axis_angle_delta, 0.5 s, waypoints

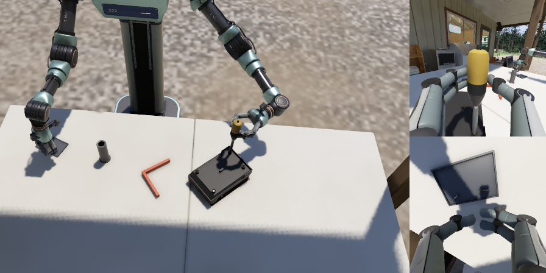R 616 -314 806, 8 -14 -99, 56 82 -7, 5, tips 0 -12 129, 12 11 131, -12 10 130. L 579 466 992, 64 -77 6, -77 -64 1, 30, tips 0 23 144, 12 -24 146, -12 -24 146. Base. Camera 1479 285 2164, -59 4 -81, -3 100 7

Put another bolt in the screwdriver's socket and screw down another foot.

right position: 0.1 0.1 0.0; gripper: 0.5; thumb: 0.0 0.0 0.0; index: 0.0 0.0 0.0; middle: 0.0 0.1 0.0
left position: 0.1 0.0 -0.6; rotation: 0.05 1.00 -0.04 0.3; gripper: 1.5; thumb: 0.0 -2.3 -0.9; index: 0.0 1.9 -0.6; middle: 0.0 2.1 -0.8
base: 0.0 0.0 0.0
